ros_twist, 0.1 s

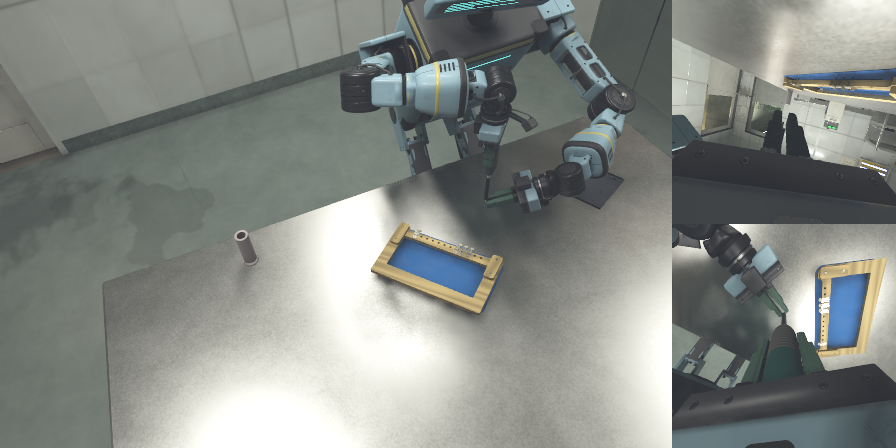R 471 -146 264, 1 1 -100, 72 -69 0, 36. L 477 -134 98, -34 -89 -31, 93 -36 0, 8. Base. Camera 1320 -745 1197, -65 14 -75, 33 93 -12

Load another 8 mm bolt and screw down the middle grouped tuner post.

right_twist: {linear: {x: 0.000, y: 0.000, z: 0.000}, angular: {x: 0.00, y: 0.00, z: 0.00}}
right_gripper: {position: 0.000}
left_twist: {linear: {x: 0.000, y: 0.000, z: 0.000}, angular: {x: 0.00, y: 0.00, z: 0.00}}
left_gripper: {position: 0.009}
cmd_vel: {linear: {x: 0.000, y: 0.000}, angular: {z: 0.00}}
